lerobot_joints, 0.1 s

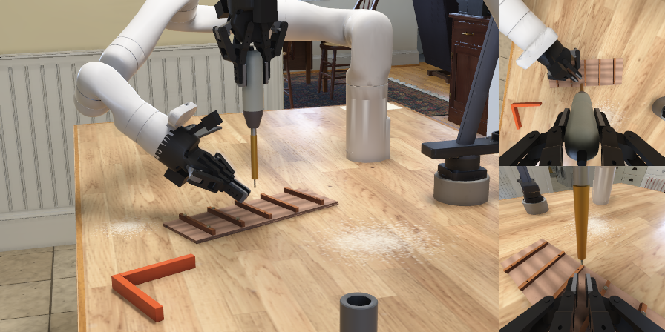R joints -2 80 -52 62 5 84 118, 432 -6 58, -72 42 -55, 50 87 0, 10. L joints 30 25 -20 84 9 73 19, 399 13 267, 0 0 -100, -94 -34 0, 36. Camera 678 1230 450, -21 -94 -27, -97 22 -3
{"right_j1.pos": -2.0, "right_j2.pos": 79.9, "right_j3.pos": -52.3, "right_j4.pos": 62.0, "right_j5.pos": 5.3, "right_j6.pos": 83.6, "right_j7.pos": 117.9, "right_grip.pos": 12, "left_j1.pos": 29.7, "left_j2.pos": 24.7, "left_j3.pos": -20.2, "left_j4.pos": 84.3, "left_j5.pos": 8.8, "left_j6.pos": 72.6, "left_j7.pos": 19.1, "left_grip.pos": 42}

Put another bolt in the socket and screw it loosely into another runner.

{"right_j1.pos": -1.2, "right_j2.pos": 76.0, "right_j3.pos": -50.8, "right_j4.pos": 66.8, "right_j5.pos": 8.0, "right_j6.pos": 77.5, "right_j7.pos": 116.1, "right_grip.pos": 12, "left_j1.pos": 29.7, "left_j2.pos": 24.6, "left_j3.pos": -20.2, "left_j4.pos": 84.2, "left_j5.pos": 8.8, "left_j6.pos": 72.7, "left_j7.pos": 19.1, "left_grip.pos": 30}
